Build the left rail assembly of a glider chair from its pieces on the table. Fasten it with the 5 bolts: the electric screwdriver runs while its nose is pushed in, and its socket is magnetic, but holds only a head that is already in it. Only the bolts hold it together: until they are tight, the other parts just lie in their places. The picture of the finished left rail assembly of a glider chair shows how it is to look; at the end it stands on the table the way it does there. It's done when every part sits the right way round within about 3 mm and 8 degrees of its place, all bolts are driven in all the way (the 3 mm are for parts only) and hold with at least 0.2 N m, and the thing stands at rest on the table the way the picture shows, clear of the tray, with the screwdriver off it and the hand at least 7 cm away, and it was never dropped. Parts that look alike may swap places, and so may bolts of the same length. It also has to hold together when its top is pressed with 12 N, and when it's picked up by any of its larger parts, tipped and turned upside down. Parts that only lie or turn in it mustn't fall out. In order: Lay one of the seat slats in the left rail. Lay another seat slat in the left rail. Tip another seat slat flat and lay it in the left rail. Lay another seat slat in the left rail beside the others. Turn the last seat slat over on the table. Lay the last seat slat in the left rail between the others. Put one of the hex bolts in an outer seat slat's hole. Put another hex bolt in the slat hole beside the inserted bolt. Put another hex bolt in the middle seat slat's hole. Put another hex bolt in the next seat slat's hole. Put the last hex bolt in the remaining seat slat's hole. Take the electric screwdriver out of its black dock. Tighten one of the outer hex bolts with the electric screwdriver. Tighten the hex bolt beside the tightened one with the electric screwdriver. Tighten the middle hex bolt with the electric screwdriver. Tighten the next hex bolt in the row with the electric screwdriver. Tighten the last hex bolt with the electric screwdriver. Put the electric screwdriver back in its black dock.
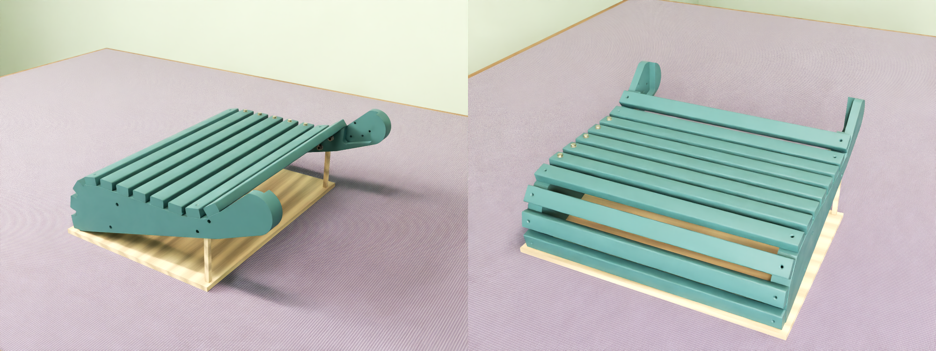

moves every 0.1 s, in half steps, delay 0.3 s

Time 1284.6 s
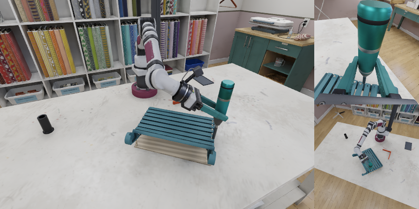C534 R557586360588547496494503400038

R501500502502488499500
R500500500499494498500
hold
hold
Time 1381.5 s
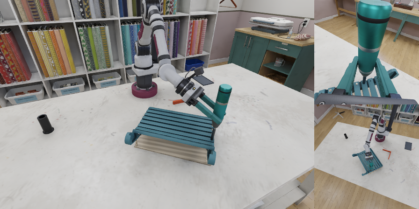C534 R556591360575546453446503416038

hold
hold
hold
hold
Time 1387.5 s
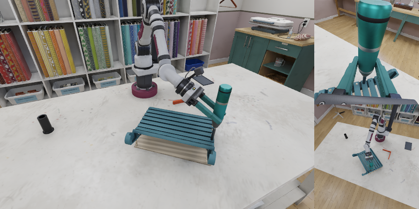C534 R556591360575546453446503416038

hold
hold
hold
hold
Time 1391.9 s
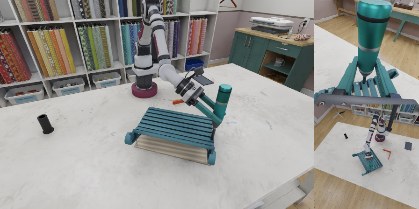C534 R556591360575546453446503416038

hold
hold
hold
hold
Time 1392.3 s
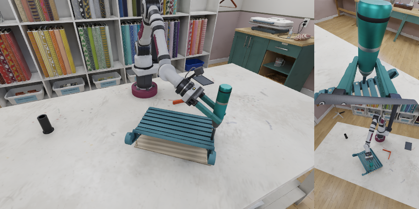C534 R556591360575546453446503416038

hold
hold
hold
hold
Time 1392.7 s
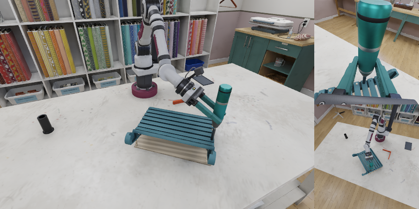C534 R556591360575546453446503416038

hold
hold
hold
hold
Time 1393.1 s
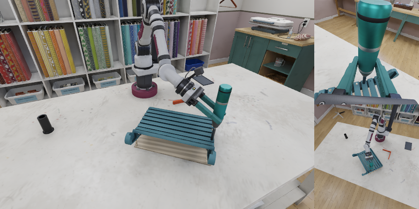C534 R556591360575546453446503416038

hold
hold
hold
hold
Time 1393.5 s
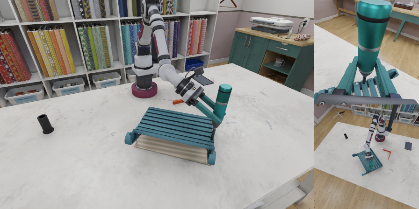C534 R556591360575546453446503416038

hold
hold
hold
hold
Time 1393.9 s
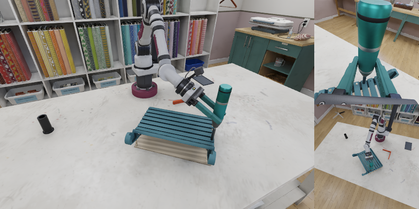C534 R556591360575546453446503416038

hold
hold
hold
hold
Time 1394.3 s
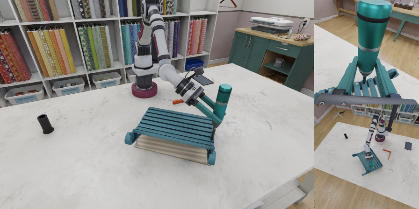C534 R556591360575546453446503416038

hold
hold
hold
hold
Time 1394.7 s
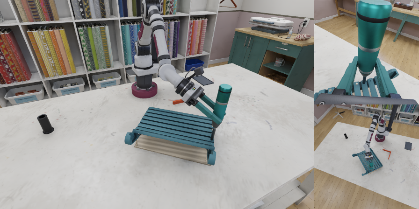C534 R556591360575546453446503416038

hold
hold
hold
hold
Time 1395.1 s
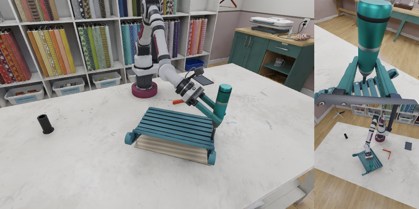C534 R556591360575546453446503416038

hold
hold
hold
hold
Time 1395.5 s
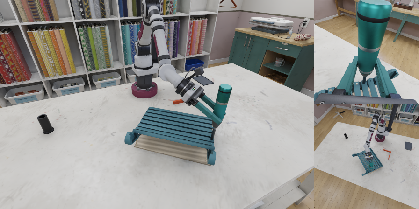C534 R556591360575546453446503416038

hold
hold
hold
hold
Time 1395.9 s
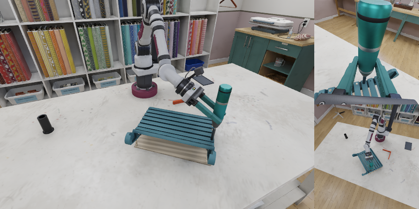C534 R556591360575546453446503416038

hold
hold
hold
hold
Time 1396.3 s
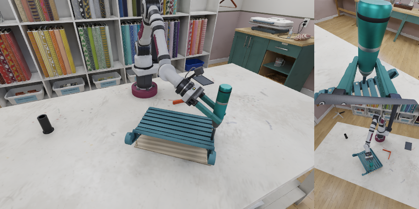C534 R556591360575546453446503416038

hold
hold
hold
hold
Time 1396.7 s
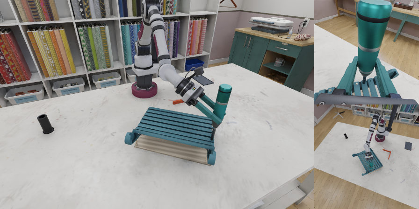C534 R556591360575546453446503416038

R500500500
R500492500
R500484500
R499476503
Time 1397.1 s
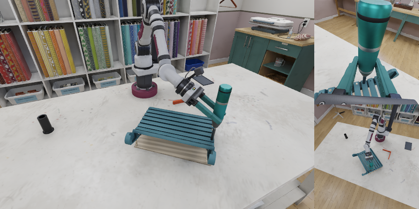C534 R556591360575546453446503416038

R500472509
R502482517
R503492519
R502496512
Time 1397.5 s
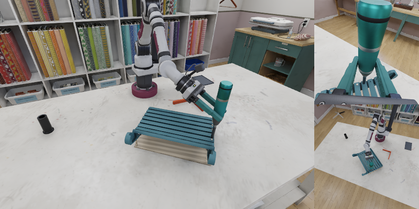C534 R555587361575547453446503416038

hold
hold
hold
hold
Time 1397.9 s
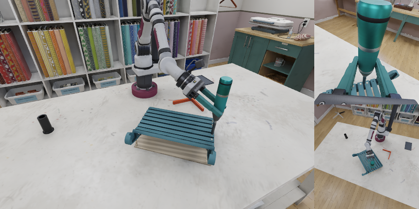C534 R556586364575547453446503416038

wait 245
R498498501500496500500
R501498502500492500500
R503496501500486500500
R505496502500480500500
R505496502500474500500
R504498503499470498500
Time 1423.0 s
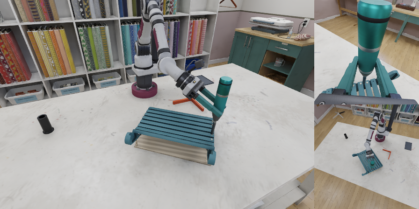C534 R556586364576547455448503415038

R501498502499472498500
R501498502500478500500
R501498502500484500500
R501498502500490500500
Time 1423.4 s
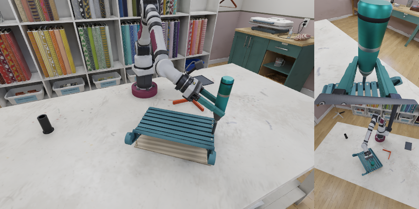C534 R557586365583547470465503406038

hold
hold
hold
hold
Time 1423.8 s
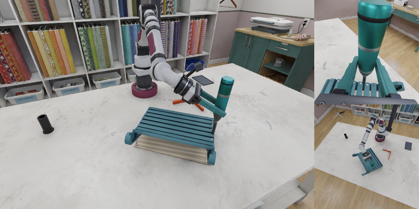C534 R558586365586547481477503403038

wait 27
R501500506
R501502511
R502504512
R503504510
R503504505
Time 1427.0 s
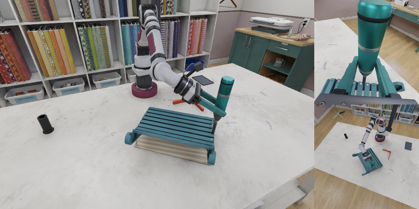C534 R558586366586547481477503403038

R501502502
hold
R500500500
R500502500
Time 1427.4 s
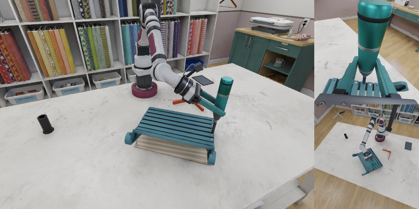C534 R558587367586547481477503403038

hold
R498500501
R498500501
R500500500
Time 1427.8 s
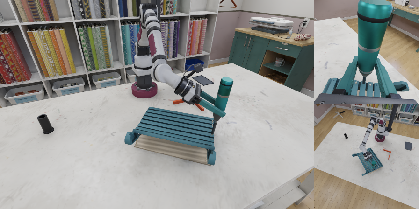C534 R558588368586547481477503403038

hold
hold
hold
hold
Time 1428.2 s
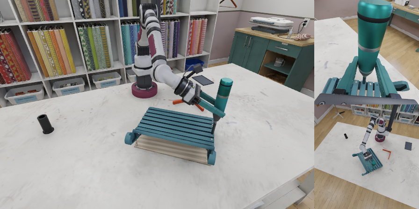C534 R558588368586547481477503403038

hold
hold
hold
hold
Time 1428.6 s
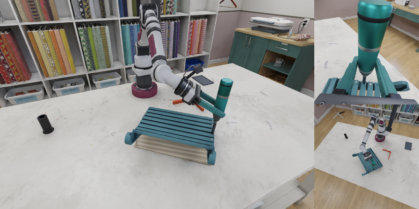C534 R558588368586547481477503403038

hold
hold
hold
hold
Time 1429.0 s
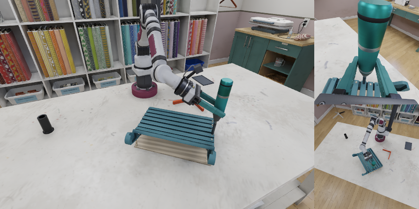C534 R558588368586547481477503403038

hold
hold
hold
hold
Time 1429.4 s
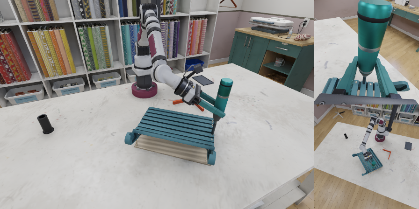C534 R558588368586547481477503403038

hold
hold
hold
hold
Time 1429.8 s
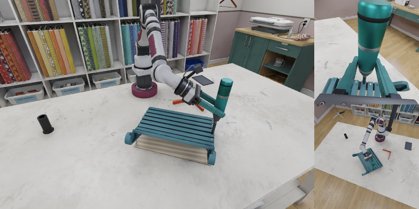C534 R558588368586547481477503403038

hold
hold
hold
hold
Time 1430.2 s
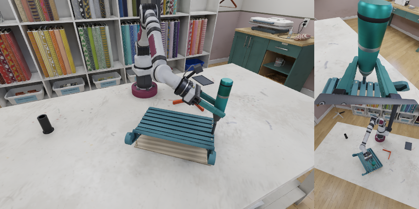C534 R558588368586547481477503403038

hold
hold
hold
hold
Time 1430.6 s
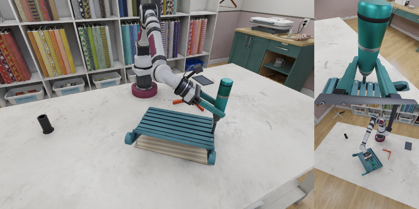C534 R558588368586547481477503403038

hold
hold
hold
hold
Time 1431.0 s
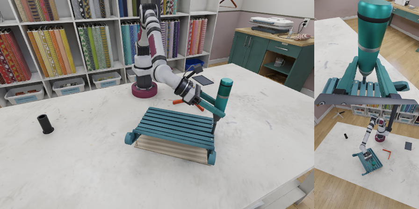C534 R558588368586547481477503403038

hold
hold
hold
hold
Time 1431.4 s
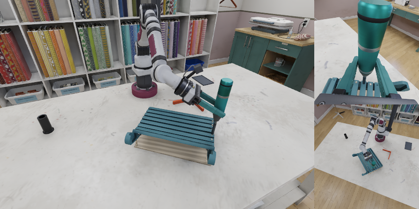C534 R558588368586547481477503403038

hold
hold
hold
hold
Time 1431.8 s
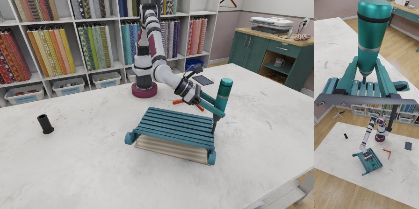C534 R558588368586547481477503403038

hold
hold
hold
hold
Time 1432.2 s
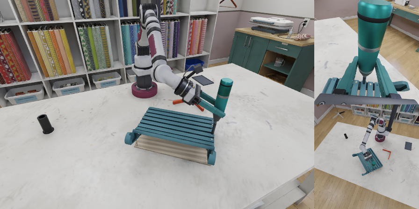C534 R558588368586547481477503403038

hold
hold
hold
hold
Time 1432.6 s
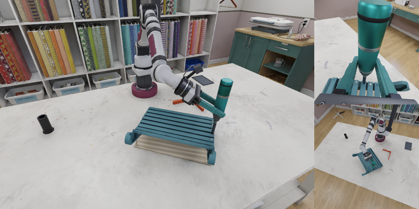C534 R558588368586547481477503403038

hold
hold
hold
hold
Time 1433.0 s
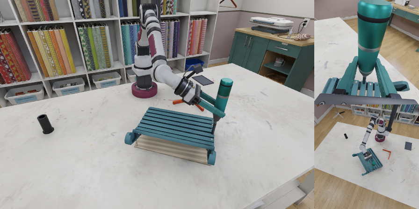C534 R558588368586547481477503403038

hold
hold
hold
hold
